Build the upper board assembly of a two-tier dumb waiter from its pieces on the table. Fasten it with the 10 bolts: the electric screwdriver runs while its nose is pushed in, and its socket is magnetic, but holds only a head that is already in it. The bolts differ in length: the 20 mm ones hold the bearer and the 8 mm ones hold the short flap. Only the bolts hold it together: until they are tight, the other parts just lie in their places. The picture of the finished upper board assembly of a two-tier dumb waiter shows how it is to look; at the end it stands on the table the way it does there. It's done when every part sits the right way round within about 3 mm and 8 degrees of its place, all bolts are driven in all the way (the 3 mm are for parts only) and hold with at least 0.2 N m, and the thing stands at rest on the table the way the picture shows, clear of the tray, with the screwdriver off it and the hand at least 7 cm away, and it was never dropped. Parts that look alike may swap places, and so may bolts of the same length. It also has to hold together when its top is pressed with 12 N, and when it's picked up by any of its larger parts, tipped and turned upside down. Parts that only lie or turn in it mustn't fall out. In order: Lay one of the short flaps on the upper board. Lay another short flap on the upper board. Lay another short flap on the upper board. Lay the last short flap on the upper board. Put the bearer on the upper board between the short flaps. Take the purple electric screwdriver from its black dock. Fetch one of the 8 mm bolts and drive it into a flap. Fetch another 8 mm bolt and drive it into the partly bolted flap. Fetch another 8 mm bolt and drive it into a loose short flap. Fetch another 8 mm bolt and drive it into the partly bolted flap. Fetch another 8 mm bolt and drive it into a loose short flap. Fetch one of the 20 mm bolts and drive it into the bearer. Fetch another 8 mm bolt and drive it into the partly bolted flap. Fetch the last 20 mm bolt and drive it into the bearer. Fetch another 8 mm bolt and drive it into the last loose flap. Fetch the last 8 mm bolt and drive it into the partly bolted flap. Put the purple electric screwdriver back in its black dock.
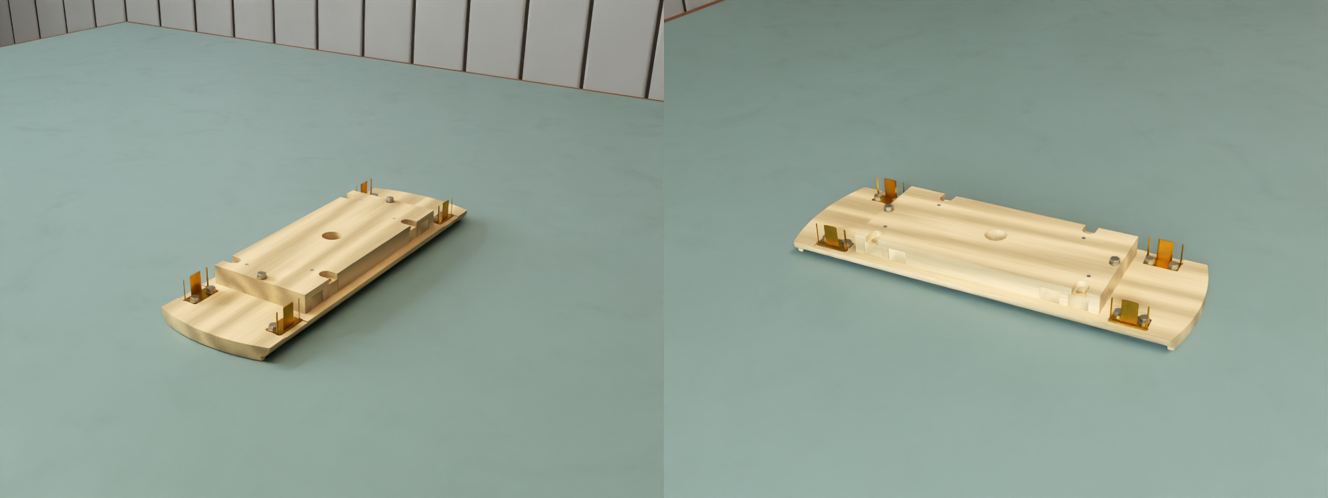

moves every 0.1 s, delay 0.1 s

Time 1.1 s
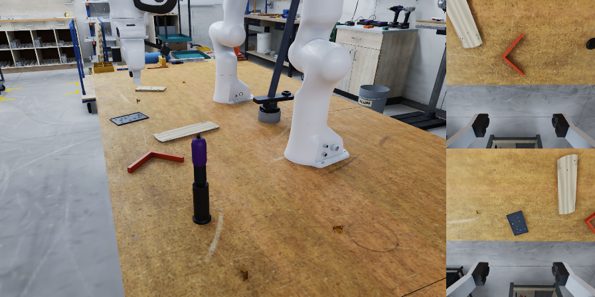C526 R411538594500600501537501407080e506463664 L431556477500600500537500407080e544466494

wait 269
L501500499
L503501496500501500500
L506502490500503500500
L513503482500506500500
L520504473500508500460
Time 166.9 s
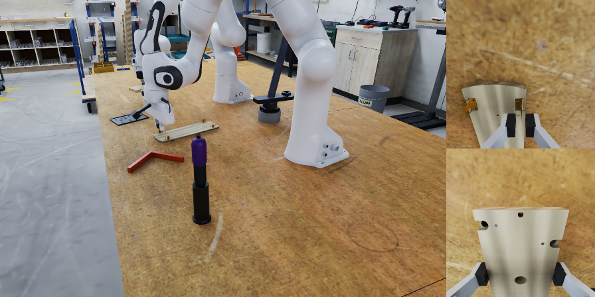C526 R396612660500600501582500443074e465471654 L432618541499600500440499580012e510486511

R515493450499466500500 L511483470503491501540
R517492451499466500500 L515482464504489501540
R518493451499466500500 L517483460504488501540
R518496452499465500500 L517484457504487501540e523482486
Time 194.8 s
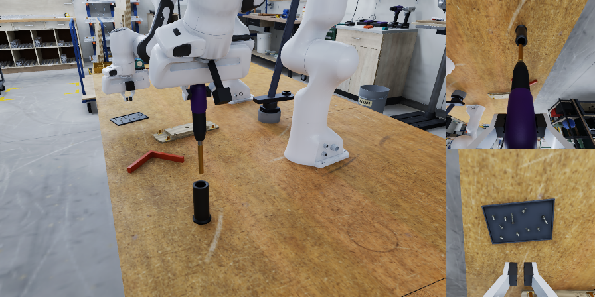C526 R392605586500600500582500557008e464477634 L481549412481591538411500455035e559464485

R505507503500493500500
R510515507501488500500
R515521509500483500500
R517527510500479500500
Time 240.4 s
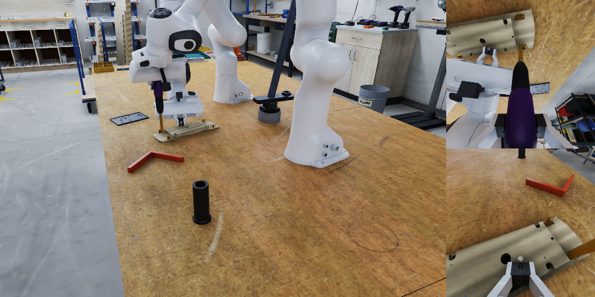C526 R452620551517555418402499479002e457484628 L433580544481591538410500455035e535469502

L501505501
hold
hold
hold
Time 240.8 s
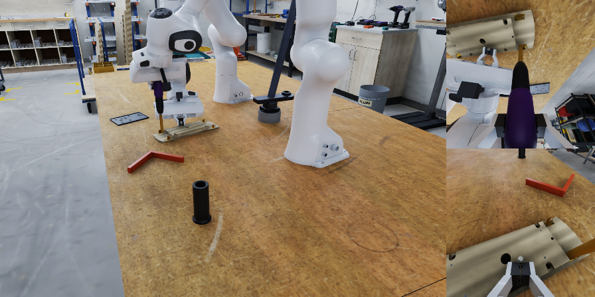C526 R452620551517555418402499479002e457484628 L433580544481591538411500455035e535469502

hold
hold
hold
hold
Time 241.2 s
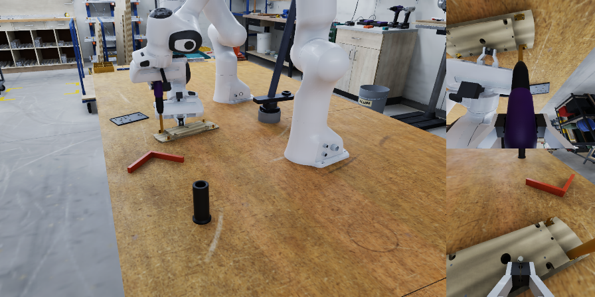C526 R452620551517555418402499479002e457484628 L433580544481591538411500455035e535469502

hold
hold
hold
hold
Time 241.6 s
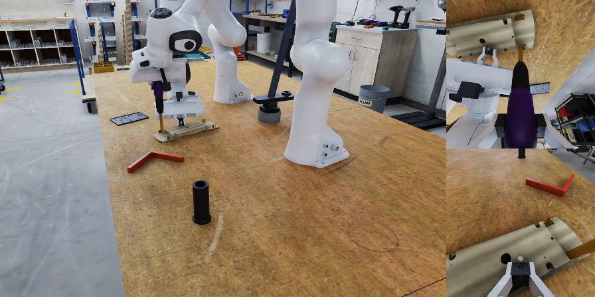C526 R452620551517555418402499479002e457484628 L433580544481591538411500455035e535469502

hold
hold
hold
L500504500
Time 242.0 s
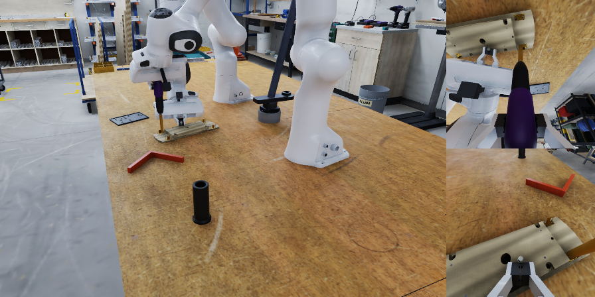C526 R452620551517555418402499479002e457484628 L433580544481591538411500455035e535469502

L501502500
L501500501
L501500501
hold
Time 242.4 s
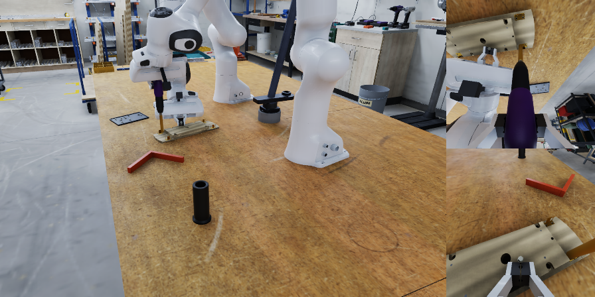C526 R452620551517555418402499479002e457484628 L433579544481591538410500455035e535469502

hold
hold
hold
hold
hold
hold
hold
hold
hold
hold
hold
hold
hold
hold
hold
hold
hold
hold
hold
hold
hold
hold
hold
hold
hold
hold
R500502500
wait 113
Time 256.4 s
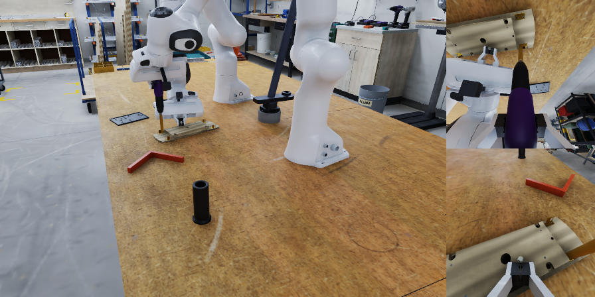C526 R452620551517555418402499479002e457484628 L433579544481591538410500455035e535469502

hold
hold
hold
hold
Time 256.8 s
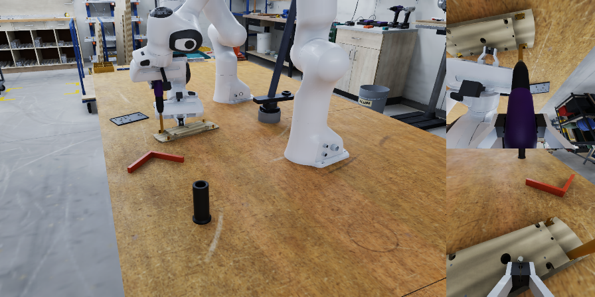C526 R452620551517555418402499479002e457484628 L433579544481591538410500455035e535469502

L500501500
hold
hold
L500500500
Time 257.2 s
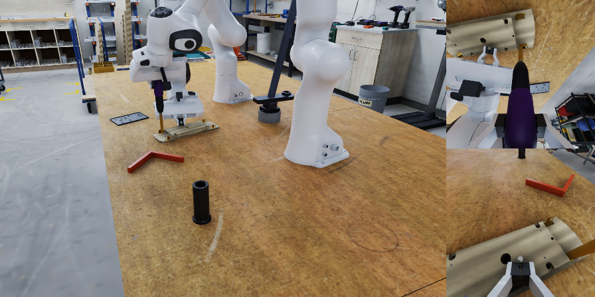C526 R452620551517555418402499479002e457484628 L433579544481591538410500455035e535469502

hold
L500499500
hold
hold
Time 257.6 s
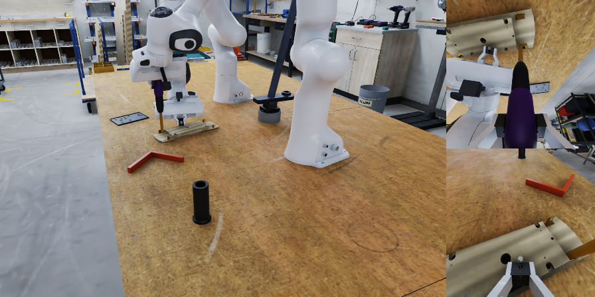C526 R452620551517555418402499479002e457484628 L433579544481591538410500455035e535469502

hold
hold
hold
hold
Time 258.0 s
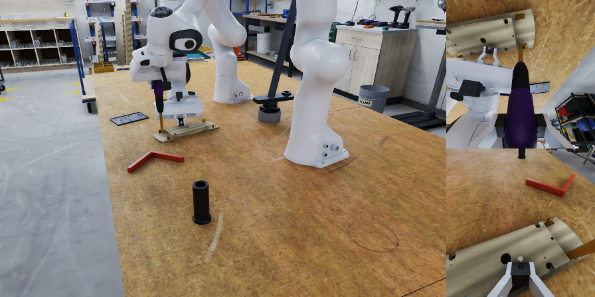C526 R452620551517555418402499479002e457484628 L433579544481591538410500455035e535469502

hold
hold
hold
hold
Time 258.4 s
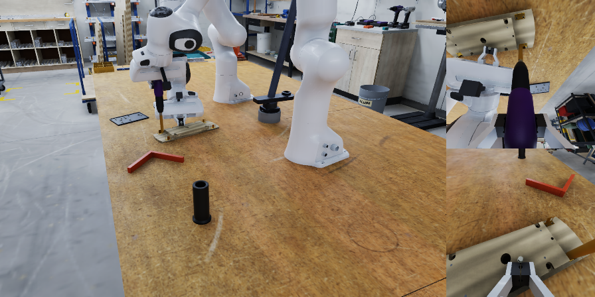C526 R452620551517555418402499479002e457484628 L433579544481591538410500455035e535469502

hold
hold
hold
hold
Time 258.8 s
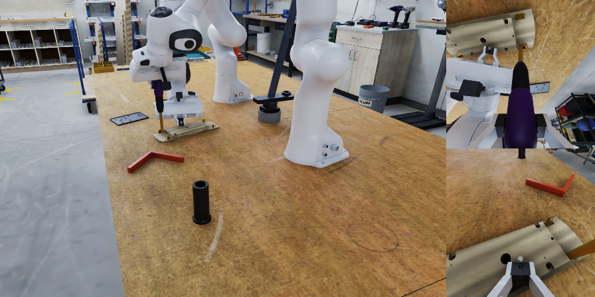C526 R452620551517555418402499479002e457484628 L433579544481591538410500455035e535469502

hold
hold
hold
hold
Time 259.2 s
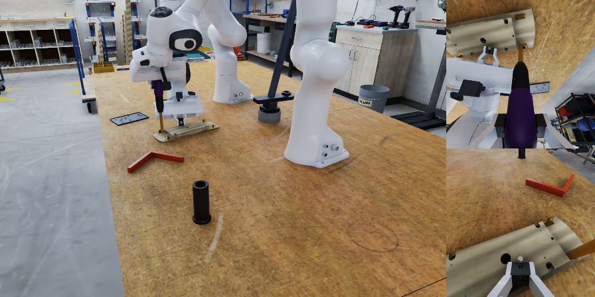C526 R452620551517555418402499479002e457484628 L433579544481591538410500455035e535469502

hold
hold
hold
hold
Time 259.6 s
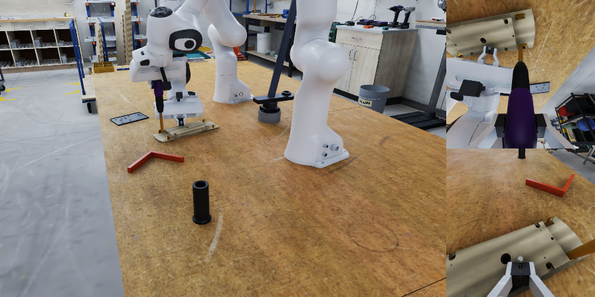C526 R452620551517555418402499479002e457484628 L433579544481591538410500455035e535469502

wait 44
L500500500
hold
L500501500
L500502500
L500503500
L500504500
L500505500
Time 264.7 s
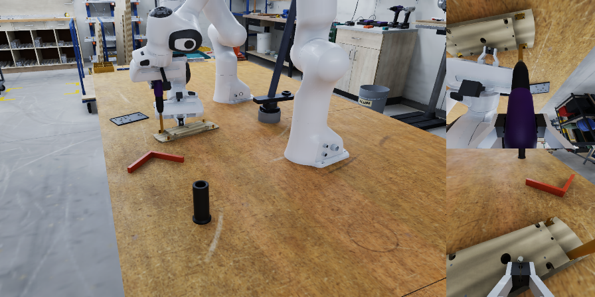C526 R452620551517555418402499479002e457484628 L433579544481591538411500455035e535469502

L500505500
hold
L501504500
hold
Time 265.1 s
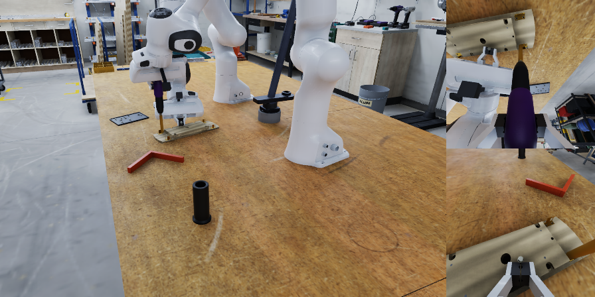C526 R452620551517555418402499479002e457484628 L433580544481591538411500455035e535469502

hold
L500503500
hold
hold
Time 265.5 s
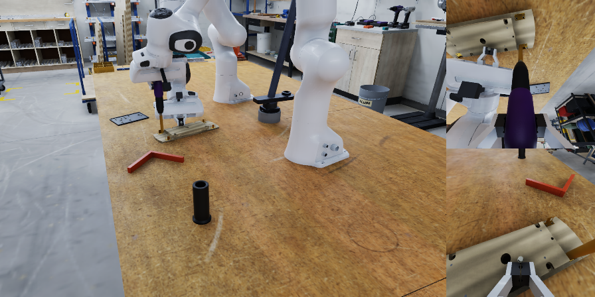C526 R452620551517555418402499479002e457484628 L433580544481591538411500455035e535469502

hold
hold
hold
L501504500
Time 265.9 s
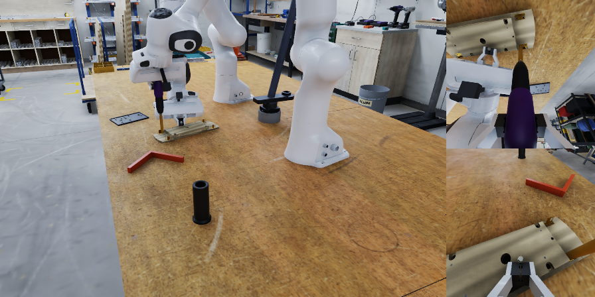C526 R452620551517555418402499479002e457484628 L433580544481591538410500455035e535469502

hold
hold
hold
L501504500
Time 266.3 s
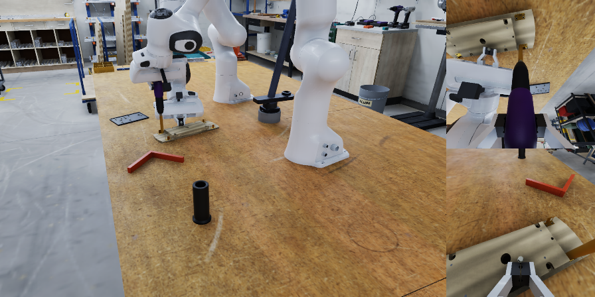C526 R452620551517555418402499479002e457484628 L433580544481591538410500455035e535469502

hold
hold
hold
L501504500
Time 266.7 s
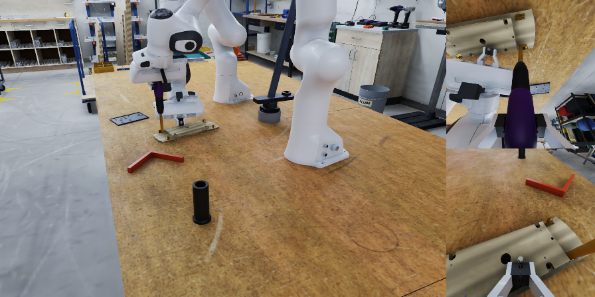C526 R452620551517555418402499479002e457484628 L433580544481591538410500455035e535469502

hold
L500504500
L500504500
L500504500
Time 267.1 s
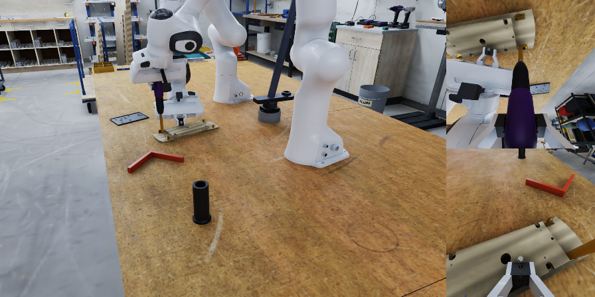C526 R452620551517555418402499479002e457484628 L433580544481591538411500455034e534469502

hold
L501504500
hold
hold
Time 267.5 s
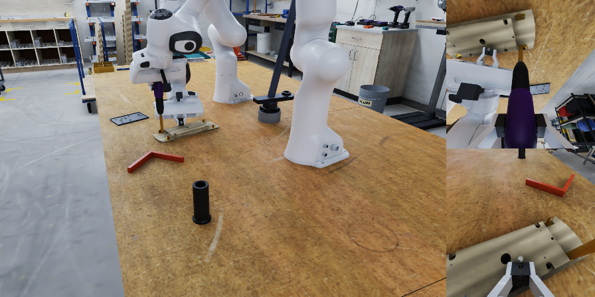C526 R452620551517555418402499479002e457484628 L433580544481591538411500455034e534469502

hold
hold
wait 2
L501502500
L500500500
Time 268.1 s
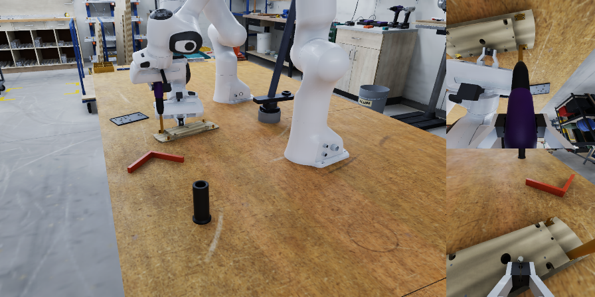C526 R452620551517555418402499479002e457484628 L433580544481591538410500455034e534469502

L500499500
L501499500
hold
hold
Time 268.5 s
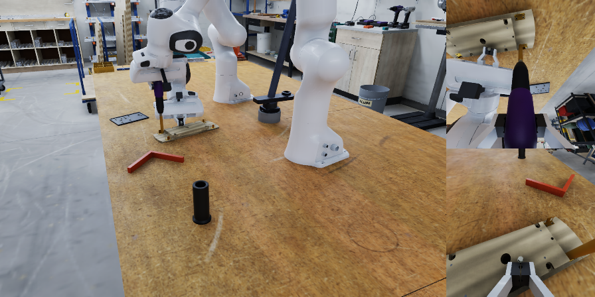C526 R452620551517555418402499479002e457484628 L433580544481591538411500455034e535469502

L500499500
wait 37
L500498500
L500496500
L500493500
R500501500 L500488500
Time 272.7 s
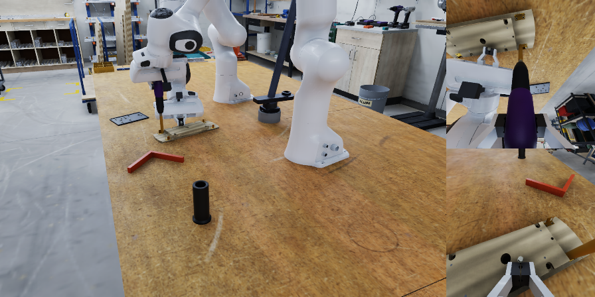C526 R452620551517555418402499479002e457484628 L433579544481591538411500455034e536469502

R500499501 L499484500
R501496501 L499483500
R500492501 L500486499
R499490503498499498500 L500492499
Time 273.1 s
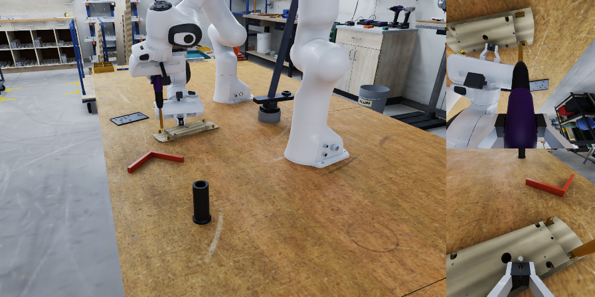C526 R452619551517555418402500479002e458483629 L433573544481591538411500455034e540467502

R498489506494496496500
R494488513489493494500 L500499500
R491487521486490493500
R490488528485489495500 L501498502
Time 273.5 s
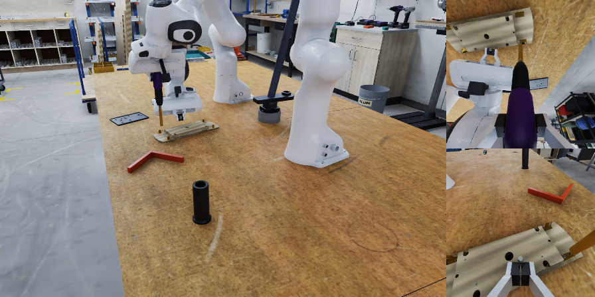C526 R451614555526545414404503472002e455482635 L433572544481591538411500455034e540467502

R490490530486490497500 L503496506
R492494524490493499500 L507490512
R494497516494496500500 L510485518
R498499507 L513481525
